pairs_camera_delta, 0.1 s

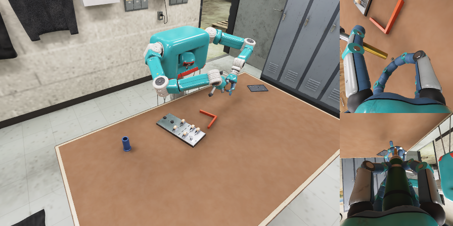R 331 -177 1214, 44 7 90, -21 -96 17, 28, tips 0 -21 121, 22 0 122, 0 20 123, -19 0 122. L 402 -154 1358, -38 92 10, -69 -35 64, 0, tips 0 5 111, 76 0 122, 0 -6 111, -76 0 122. Base. Camera 895, 0 -76 -65

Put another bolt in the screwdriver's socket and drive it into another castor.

R: position x=+0 y=-1 z=-1 grip=-15 thumb thumb_x=+0 thumb_y=+30 thumb_z=-20 index index_x=-43 index_y=-3 index_z=-38 middle middle_x=+1 middle_y=-43 middle_z=-37 ring ring_x=+41 ring_y=-3 ring_z=-35 | L: position x=-3 y=-4 z=-5 thumb thumb_x=+0 thumb_y=-6 thumb_z=-4 index index_x=+0 index_y=+0 index_z=+0 middle middle_x=+0 middle_y=+10 middle_z=-8 ring ring_x=+0 ring_y=+0 ring_z=+0 | base forward=+0 left=+0 turn_left=+0.0
